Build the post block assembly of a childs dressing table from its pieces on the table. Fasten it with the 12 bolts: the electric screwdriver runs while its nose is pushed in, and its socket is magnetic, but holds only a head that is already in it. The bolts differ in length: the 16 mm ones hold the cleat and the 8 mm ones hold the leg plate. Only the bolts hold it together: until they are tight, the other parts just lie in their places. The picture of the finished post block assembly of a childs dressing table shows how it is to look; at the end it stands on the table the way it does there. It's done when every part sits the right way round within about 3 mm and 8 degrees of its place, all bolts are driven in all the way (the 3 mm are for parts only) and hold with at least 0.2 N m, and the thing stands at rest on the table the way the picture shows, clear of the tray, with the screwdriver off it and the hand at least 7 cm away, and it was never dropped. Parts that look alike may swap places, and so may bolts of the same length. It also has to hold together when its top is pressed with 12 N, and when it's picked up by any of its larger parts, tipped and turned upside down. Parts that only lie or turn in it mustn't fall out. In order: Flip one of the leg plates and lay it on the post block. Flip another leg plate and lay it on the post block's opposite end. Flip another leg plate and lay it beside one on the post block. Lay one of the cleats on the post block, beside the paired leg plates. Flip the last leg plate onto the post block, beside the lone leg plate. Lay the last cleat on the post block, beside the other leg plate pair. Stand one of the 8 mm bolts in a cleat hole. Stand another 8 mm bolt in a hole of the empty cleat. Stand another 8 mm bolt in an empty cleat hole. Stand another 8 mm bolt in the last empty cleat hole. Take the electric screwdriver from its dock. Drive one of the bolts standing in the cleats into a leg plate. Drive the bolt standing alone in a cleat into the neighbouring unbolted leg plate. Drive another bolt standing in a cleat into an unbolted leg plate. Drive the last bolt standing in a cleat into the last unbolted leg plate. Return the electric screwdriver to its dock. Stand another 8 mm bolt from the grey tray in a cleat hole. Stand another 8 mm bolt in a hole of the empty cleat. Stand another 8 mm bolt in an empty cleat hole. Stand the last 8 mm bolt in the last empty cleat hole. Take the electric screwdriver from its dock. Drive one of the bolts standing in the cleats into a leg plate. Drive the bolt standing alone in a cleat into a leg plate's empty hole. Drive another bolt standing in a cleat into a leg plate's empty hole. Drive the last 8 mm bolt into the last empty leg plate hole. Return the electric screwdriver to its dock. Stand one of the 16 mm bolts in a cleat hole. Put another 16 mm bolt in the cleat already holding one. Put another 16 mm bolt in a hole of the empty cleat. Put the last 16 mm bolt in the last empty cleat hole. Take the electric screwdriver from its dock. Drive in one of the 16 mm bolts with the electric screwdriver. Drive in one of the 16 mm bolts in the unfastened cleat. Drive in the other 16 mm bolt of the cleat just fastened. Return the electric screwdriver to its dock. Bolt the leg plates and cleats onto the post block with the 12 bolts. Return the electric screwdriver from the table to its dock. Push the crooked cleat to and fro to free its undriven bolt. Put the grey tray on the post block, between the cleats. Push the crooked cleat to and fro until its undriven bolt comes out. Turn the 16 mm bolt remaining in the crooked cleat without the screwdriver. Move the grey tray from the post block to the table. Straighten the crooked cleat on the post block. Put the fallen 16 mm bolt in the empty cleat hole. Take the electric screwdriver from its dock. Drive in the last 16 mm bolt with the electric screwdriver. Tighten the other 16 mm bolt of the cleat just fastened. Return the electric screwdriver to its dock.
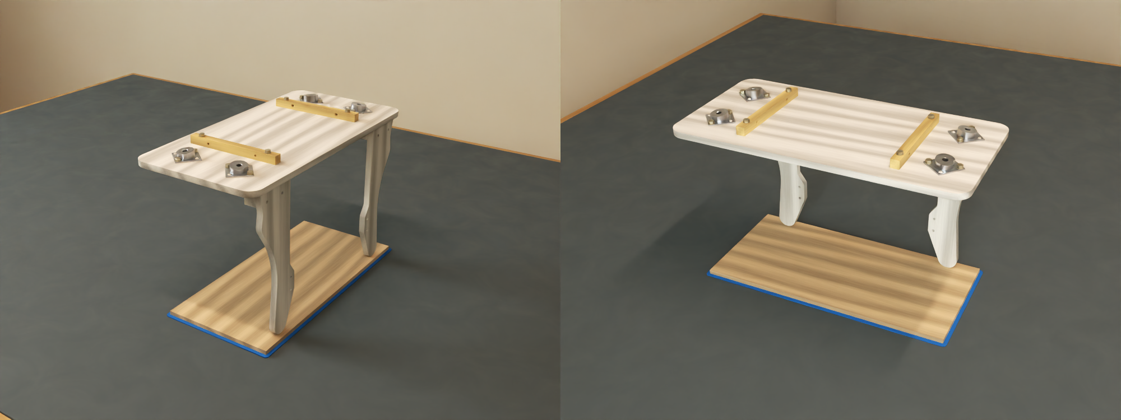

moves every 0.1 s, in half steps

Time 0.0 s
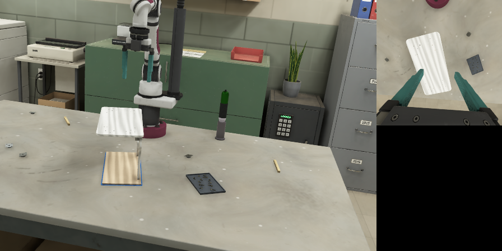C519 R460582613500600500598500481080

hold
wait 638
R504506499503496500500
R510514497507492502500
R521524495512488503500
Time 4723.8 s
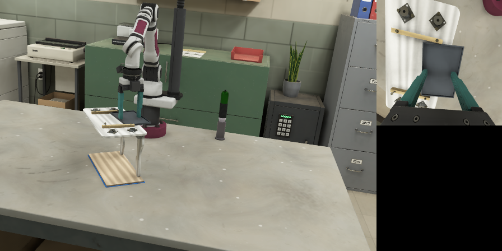C519 R456617610500600501584500554060

hold
R500492500
R500482500
R500478500
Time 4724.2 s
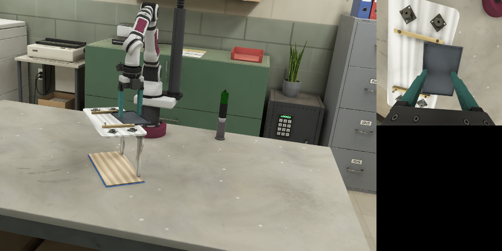C519 R456615610500600501584500555060

R500480500500492500500
R498488501500454500500
R498496501500414500460
R500498500500392500460
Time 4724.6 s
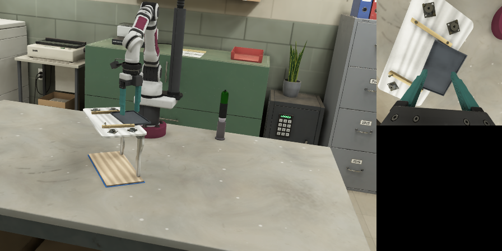C519 R455613610500600501554499584060

R500500500500388500460
R500500500500386500460
R498500494500394500460
R485498466500422500500
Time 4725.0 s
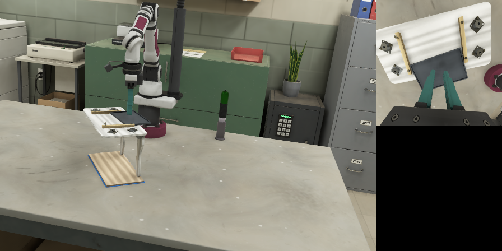C519 R455612608500600501480498598013

R471498437500452500500
R464500422498468501500
R466502418497474500500
R466504418497474500500
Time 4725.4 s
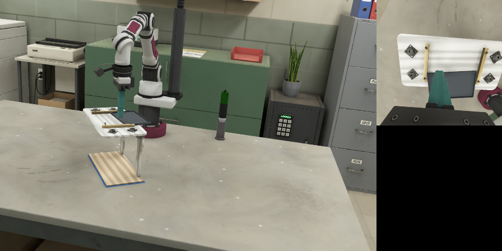C519 R449612594500600502459498591000

R466502418498472501500
R466500418498472501500
R470500423496476501500
R480502450496484501500
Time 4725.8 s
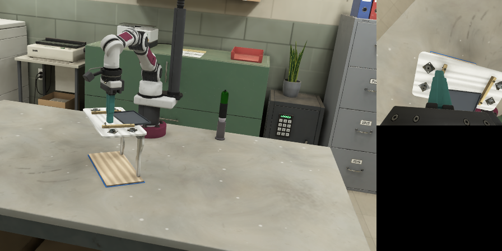C519 R443612577499600502441498581000

R490504480
R498510494
R500516497
R500516497
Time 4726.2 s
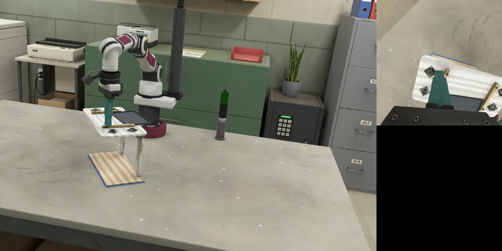C519 R442614575499600501440499580000

R499514498
R500512500
R500508500
R500504500
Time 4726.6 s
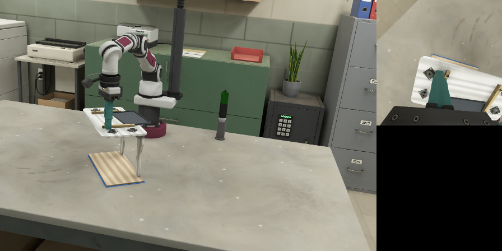C519 R442617575499600501440499580000

hold
hold
hold
hold
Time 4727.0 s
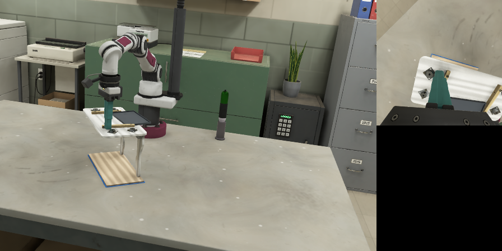C519 R442617575499600501440499580000

hold
hold
hold
R500502500500500500528
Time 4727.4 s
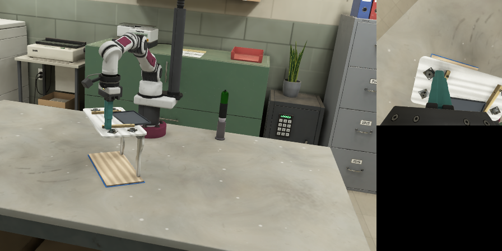C519 R442617575499600501440499580000

hold
R498500501
hold
hold
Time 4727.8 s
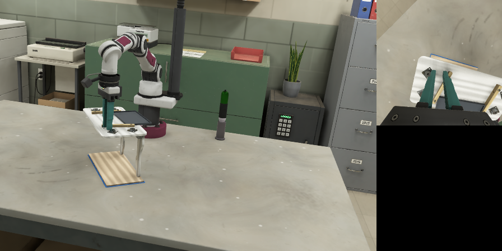C519 R442617576499600501440499580019

R503502498500500500500
hold
hold
hold
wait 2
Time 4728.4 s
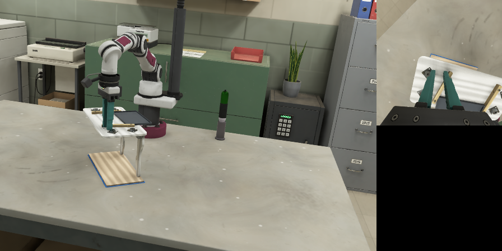C519 R442617576499600501440499580020

hold
hold
hold
hold
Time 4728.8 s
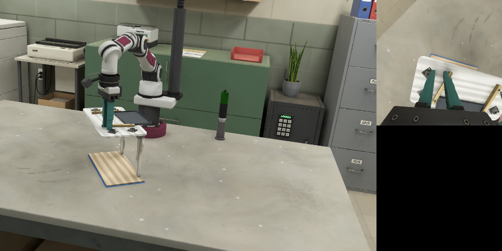C519 R442617576499600501440499580020

hold
hold
hold
hold
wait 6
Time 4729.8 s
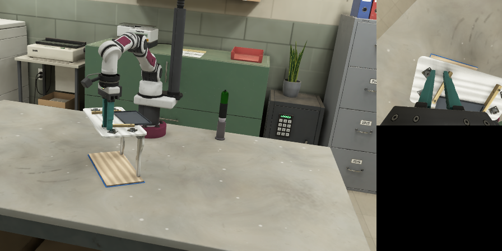C519 R442617576499600501440499580020

hold
hold
hold
hold
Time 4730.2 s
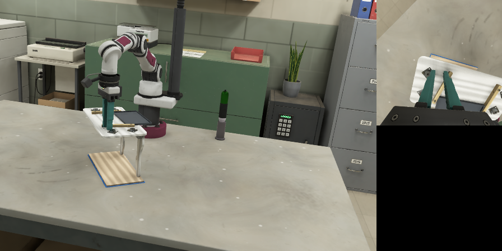C519 R442617576499600501440499580020

hold
hold
hold
hold
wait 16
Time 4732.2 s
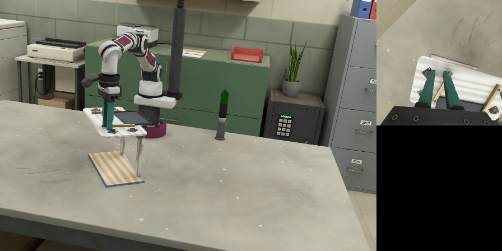C519 R442617576499600501440499580020

hold
hold
R502502499
hold
R500502500
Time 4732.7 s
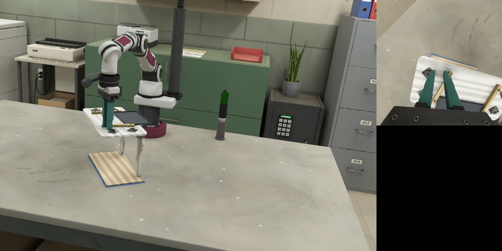C519 R442617576499600501440499580020

hold
hold
hold
hold
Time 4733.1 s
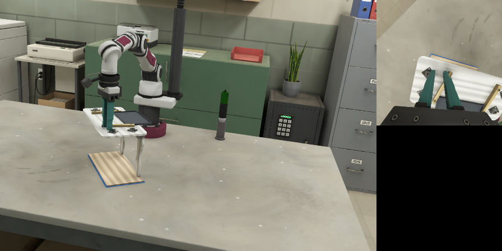C519 R442617576499600501440499580020

hold
hold
hold
hold
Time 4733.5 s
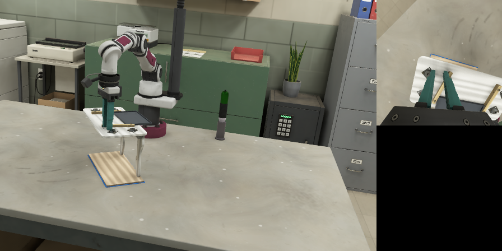C519 R442617576499600501440499580020

hold
hold
hold
hold
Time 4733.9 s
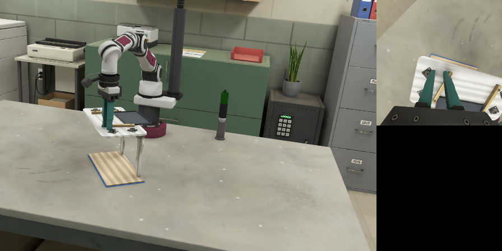C519 R442617576499600501440499580020

hold
hold
hold
hold
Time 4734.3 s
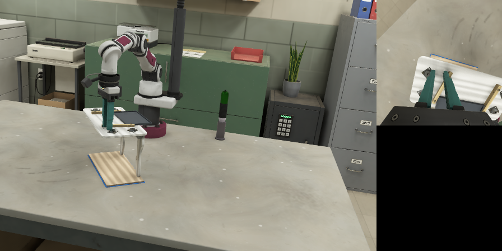C519 R442617576499600501440499580020

hold
hold
hold
hold
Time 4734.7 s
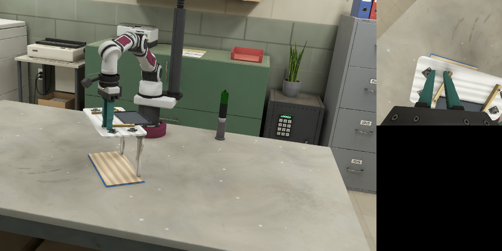C519 R442617576499600501440499580020

hold
hold
hold
hold
hold
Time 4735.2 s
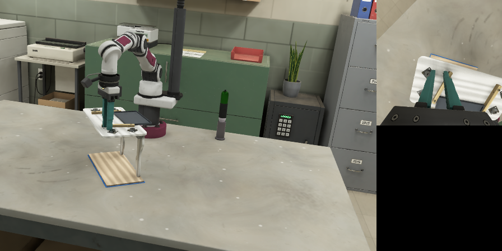C519 R442617576499600501440499580020

hold
hold
hold
hold
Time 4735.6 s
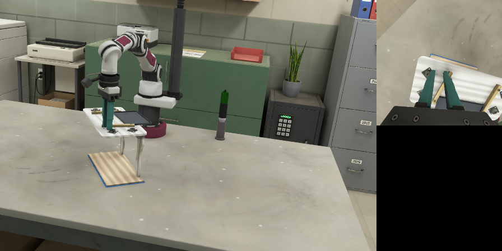C519 R442617576499600501440499580020

hold
hold
hold
hold
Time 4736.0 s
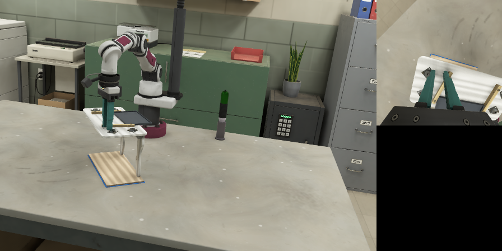C519 R441617576499600501440499580020

hold
hold
hold
hold
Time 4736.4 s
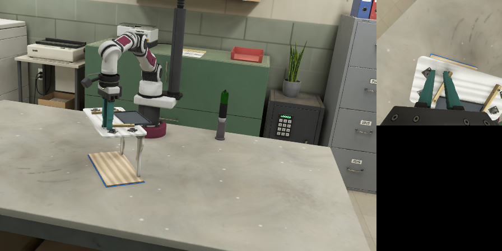C519 R441617576499600501440499580020

hold
hold
hold
hold
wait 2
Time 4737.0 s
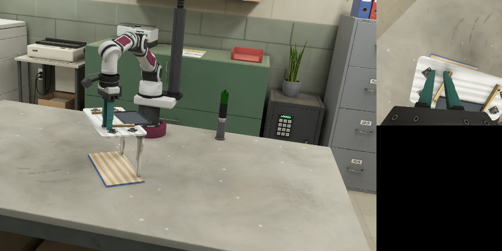C519 R441617576499600501440499580020

hold
hold
hold
hold
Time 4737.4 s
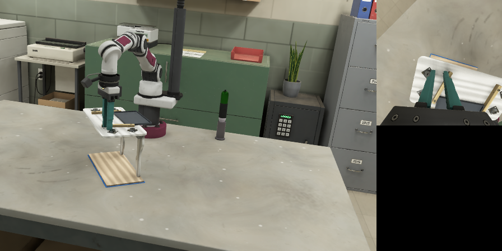C519 R441617576499600501440499580020

hold
hold
hold
hold
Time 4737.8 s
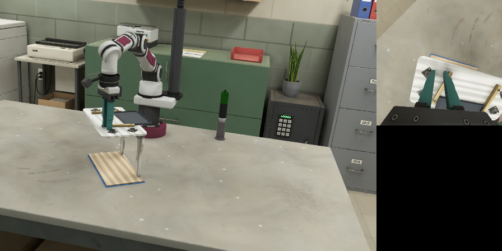C519 R441617576499600501440499580020

hold
hold
R500502500500500500489
hold
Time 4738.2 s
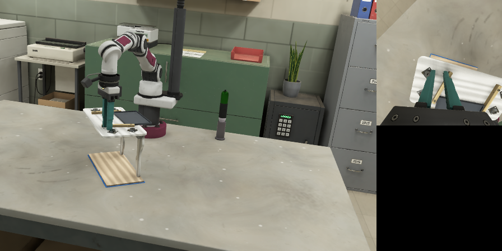C519 R441617576499600501440499580020

hold
hold
R500498500
R502490499
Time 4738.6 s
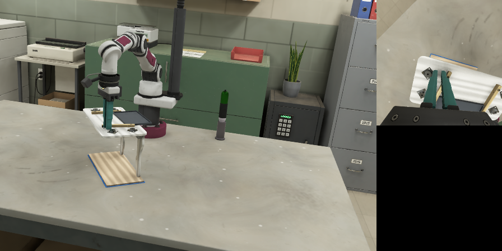C519 R442617576499600501440499580009

R502482499
R500478500
R498482501500510500500
R498490501500528500500
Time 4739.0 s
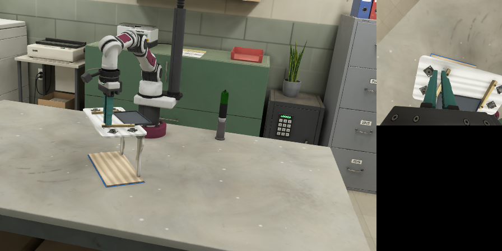C519 R442613576499600501442499581009

R503496498500532500500
R511498492500520500500
R514500492500506500540
R509500496500500500540
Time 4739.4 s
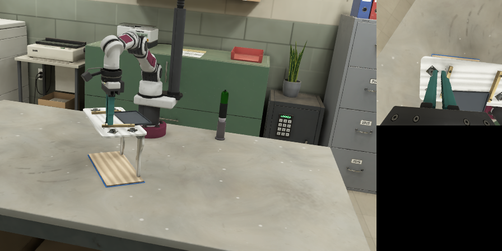C519 R444612575499600501455499589014

R503500498500500500540
R500500500500500500540
R500500500500500500540
R500500500500500500531
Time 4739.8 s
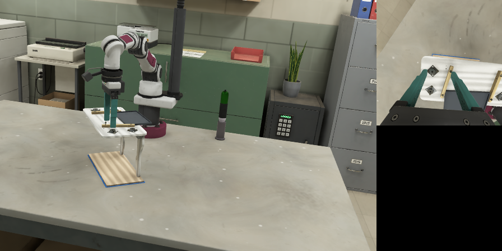C519 R444612575499600501455499589069

hold
hold
R499504498
R499512498
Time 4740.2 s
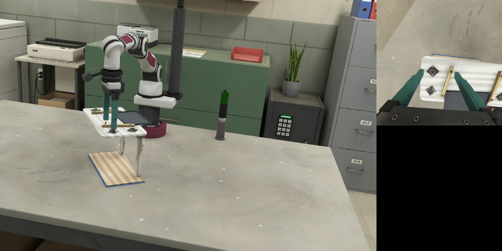C519 R444613575499600501455499589080

R500518497
R502520499
R503518500
R501512502
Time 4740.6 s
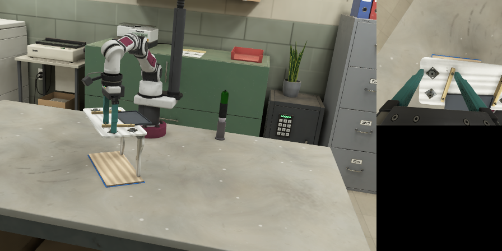C519 R444617575499600501455498589080

R501512502
R500504500
hold
hold
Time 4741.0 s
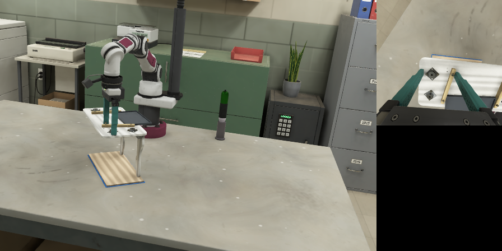C519 R444618575499600501455499589080

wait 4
R500500500500500500492
hold
hold
hold
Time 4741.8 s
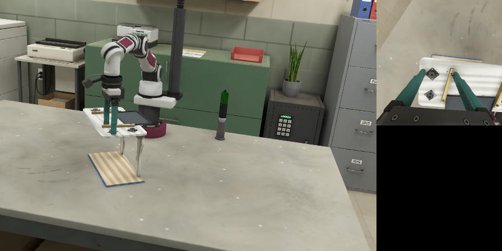C519 R444618575499600501455499589072

R500500500500500500483
hold
R498500501
R500500500
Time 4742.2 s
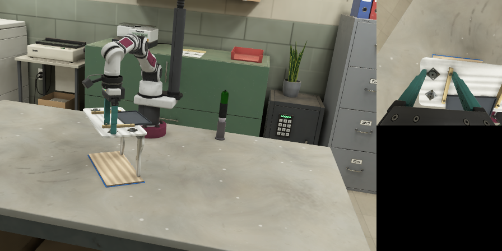C519 R444618574499600500455499589065

R499500498
R500500497
hold
hold
